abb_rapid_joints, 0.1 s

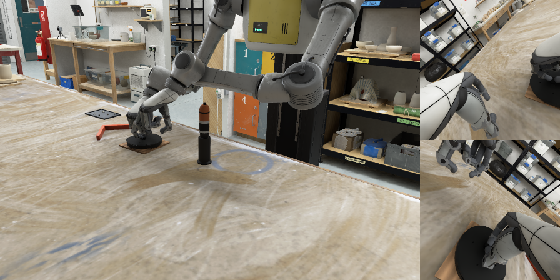R joints 5 29 -29 114 5 -70 37, 545 -251 28, 2 -1 -100, 100 5 2, 0, tips 18 40 122, 20 58 123, 7 49 68, -11 46 60. L joints 48 17 -67 96 19 -73 59, 612 -90 101, 0 0 -100, -91 42 0, 19, tips 16 -26 122, 17 -75 123, 7 -47 80, -11 -43 72. Torso joints 782. Base. Camera 1236 718 457, -69 -63 -35, -68 73 1
T_ROB_R: MoveAbsJ [4.5,28.8,-29.2,113.7,4.9,-70.2,36.8], vmax, fine, tool0;
T_ROB_R: g_MoveTo 0.0;
T_ROB_R: Set_thumb [17.9,39.8,121.7];
T_ROB_R: Set_index [19.6,57.9,123.4];
T_ROB_R: Set_middle [7.2,48.7,67.6];
T_ROB_R: Set_ring [-10.7,46.3,60.1];
T_ROB_L: MoveAbsJ [48.0,16.9,-67.5,95.7,19.0,-73.0,58.7], vmax, fine, tool0;
T_ROB_L: g_MoveTo 18.6;
T_ROB_L: Set_thumb [15.7,-26.3,122.0];
T_ROB_L: Set_index [17.2,-75.4,123.5];
T_ROB_L: Set_middle [6.6,-46.9,79.8];
T_ROB_L: Set_ring [-11.2,-43.1,71.7];
Set_torso [781.7];
Set_base [0.0,0.0,0.0];

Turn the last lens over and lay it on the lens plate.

T_ROB_R: MoveAbsJ [3.3,28.5,-29.1,113.7,3.2,-67.8,37.1], vmax, fine, tool0;
T_ROB_R: Set_thumb [15.9,44.7,119.7];
T_ROB_R: Set_index [20.2,52.9,120.8];
T_ROB_R: Set_middle [7.2,48.1,67.9];
T_ROB_R: Set_ring [-10.7,45.5,60.6];
T_ROB_L: g_MoveTo 18.2;
T_ROB_L: Set_thumb [15.8,-26.2,122.0];
T_ROB_L: Set_index [17.9,-74.6,123.5];
T_ROB_L: Set_middle [6.6,-47.0,79.5];
